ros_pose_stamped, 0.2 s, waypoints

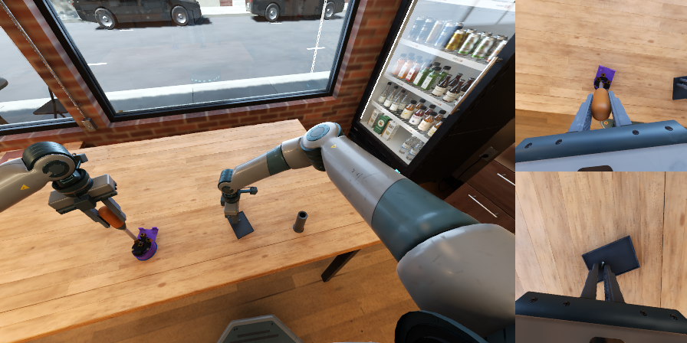R 578 34 15, 0 0 -100, -99 16 0, 13. L 497 405 232, 1 0 -100, 38 -93 0, 34. Base. Camera 136 -7 780, 68 -9 -73, -13 -99 0
right_pose: {position: {x: 0.5776, y: 0.0337, z: 0.0150}, orientation: {x: 0.649, y: -0.761, z: 0.002, w: 0.001}}
right_gripper: {position: 0.0134}
left_pose: {position: {x: 0.4969, y: 0.4051, z: 0.2318}, orientation: {x: 0.981, y: 0.193, z: 0.003, w: 0.000}}
left_gripper: {position: 0.0344}
base: {forward: 0.0000, left: 0.0000, turn_left: 0.000}

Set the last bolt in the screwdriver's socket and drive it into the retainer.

right_pose: {position: {x: 0.5775, y: 0.0337, z: 0.0141}, orientation: {x: 0.653, y: -0.758, z: 0.002, w: 0.001}}
right_gripper: {position: 0.0005}
left_pose: {position: {x: 0.4969, y: 0.4049, z: 0.2329}, orientation: {x: 0.981, y: 0.193, z: 0.003, w: 0.000}}
left_gripper: {position: 0.0244}
